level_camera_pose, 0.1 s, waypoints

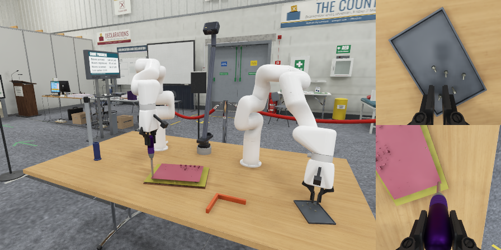R -188 318 1055, 2 100 0, -51 1 -86, 31. L 516 502 825, -15 97 -21, -83 0 56, 11. Camera 547, 0 23 97, 100 1 0
R453579514502600500449501414031 L629626456485597479417500556011

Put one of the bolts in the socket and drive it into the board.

R453580514502600500449501414000
